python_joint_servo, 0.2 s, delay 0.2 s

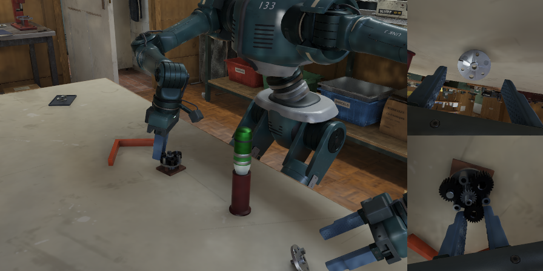R joints 73 -1 -85 76 -117 97 -56, 465 54 46, 12 -14 -98, 76 65 0, 25. L joints 91 85 -130 60 -3 61 -112, 429 565 58, 59 -58 -56, 70 72 0, 76. Torso joints 326. Base. Camera 923 886 499, -54 -75 -40, -81 58 0
right.servo_j([1.272, -0.017, -1.479, 1.321, -2.039, 1.685, -0.972])
right.gripper.move(0.025)
left.servo_j([1.596, 1.478, -2.265, 1.050, -0.051, 1.071, -1.947])
left.gripper.move(0.076)
torso.move(0.326)
base.move(0.000, 0.000, 0.000)

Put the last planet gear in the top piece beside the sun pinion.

right.servo_j([1.265, -0.021, -1.485, 1.318, -2.044, 1.679, -0.969])
right.gripper.move(0.020)
left.servo_j([1.594, 1.475, -2.265, 1.046, -0.048, 1.074, -1.947])
